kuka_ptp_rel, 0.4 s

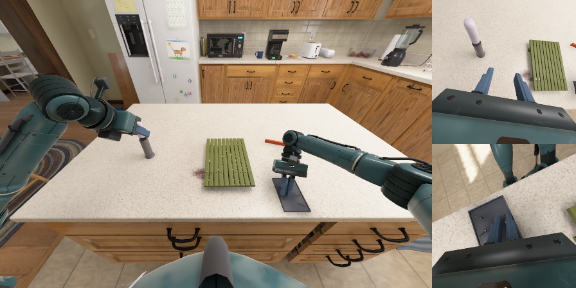R joints 69 39 -85 66 103 -105 40, 429 -266 26, -60 14 -79, 22 97 0, 10. L joints 50 50 -26 125 56 -98 -144, 491 246 262, 64 -11 -76, -17 -98 0, 45. Torso joints 339. Base. Head 0 39. Camera 115 0 518, 78 0 -63, 0 -100 0

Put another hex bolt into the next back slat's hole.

R: PTP_REL {A1 -0.70, A2 -0.41, A3 -0.06, A4 -0.81, A5 -0.58, A6 0.77, A7 -0.70}
L: PTP_REL {A1 0.06, A2 -0.04, A3 -0.04, A4 -0.05, A5 -0.01, A6 -0.03, A7 -0.01}
